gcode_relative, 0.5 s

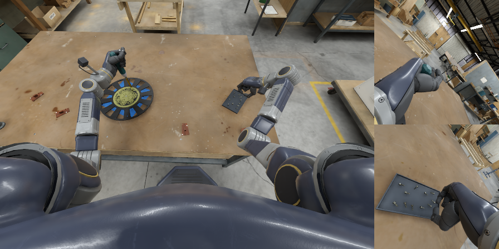R 570 -322 781, 0 0 -100, 78 63 0, 2, tips 17 35 106, 19 59 108, 6 44 74, -10 40 66, -21 39 59. L 660 276 966, 49 -87 -1, -87 -49 -7, 0, tips 34 -65 102, 20 -40 66, 5 -39 66, -9 -33 62, -22 -32 59. Base. Head 0 64. Camera 96 1 1351, 44 0 -90, 0 -100 0

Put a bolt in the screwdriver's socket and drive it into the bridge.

T1 G91 G1 X-0.3 Y-0.2 Z0.2 A0.0 B0.0 C0.0 S1.9
T2 G91 G1 X-0.3 Y-0.6 Z-7.7
T2 M100 (ring) -1.2 0.1 -0.1
T2 M100 (little) -0.7 -0.1 1.1
